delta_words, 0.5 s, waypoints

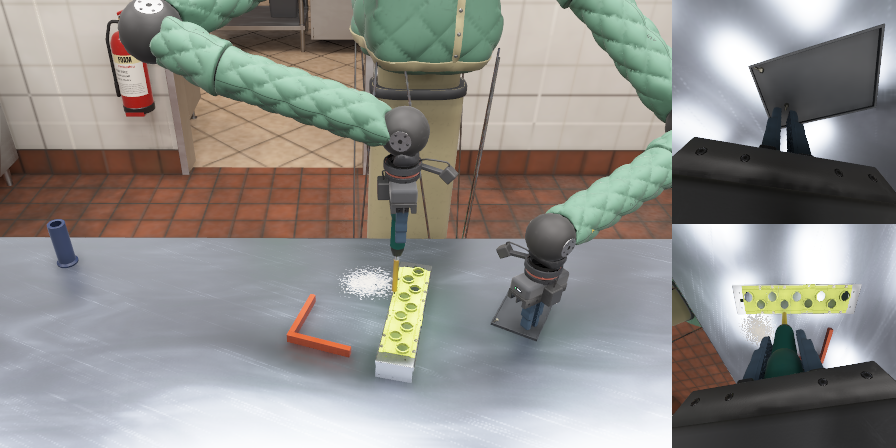R 121 667 962, 2 100 -1, -2 -1 -100, 34. L 389 852 905, -1 100 0, 86 1 51, 9. Base. Camera 877, 0 56 83, 100 0 0

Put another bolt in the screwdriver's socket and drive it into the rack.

R right 1 down 7 near 1 close 34 L right 1 down 10 away 1 ccw 1 close 9 B500500500
